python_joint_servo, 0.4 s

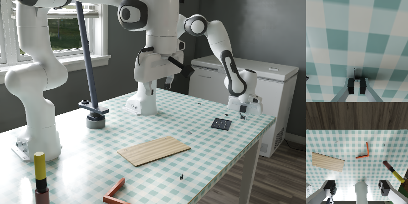R joints 3 -3 2 113 0 70 5, 599 -313 395, 0 0 -100, 0 -100 0, 80. L joints -28 38 -3 117 4 26 -119, 560 664 14, 0 0 -100, 100 10 0, 10. Camera 1085 -1031 635, -55 78 -31, 81 59 5
right.servo_j([0.057, -0.059, 0.028, 1.976, 0.002, 1.225, 0.084])
right.gripper.move(0.080)
left.servo_j([-0.486, 0.660, -0.053, 2.039, 0.073, 0.450, -2.069])
left.gripper.move(0.010)

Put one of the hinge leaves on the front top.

right.servo_j([0.059, -0.063, 0.029, 1.984, 0.011, 1.219, 0.070])
right.gripper.move(0.043)
left.servo_j([-0.486, 0.652, -0.053, 2.043, 0.072, 0.454, -2.068])
left.gripper.move(0.007)
